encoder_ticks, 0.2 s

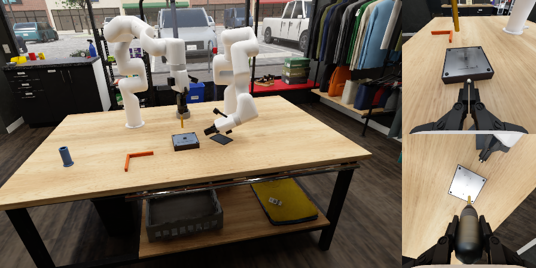R joints 15 -4 24 115 2 69 -79, 412 -38 263, 0 -1 -100, 89 46 0, 36. L joints 19 21 -16 141 84 75 -161, 398 104 65, -8 -93 -37, -100 9 0, 2. Camera 1522 -112 629, -88 14 -45, 17 98 -4
2220,2004,2320,3357,2068,2830,1147,36,2263,2292,1870,3654,3008,2899,213,2

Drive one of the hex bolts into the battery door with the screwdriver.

2253,2075,2354,3289,2035,2832,1127,0,2263,2291,1870,3654,3008,2899,213,0
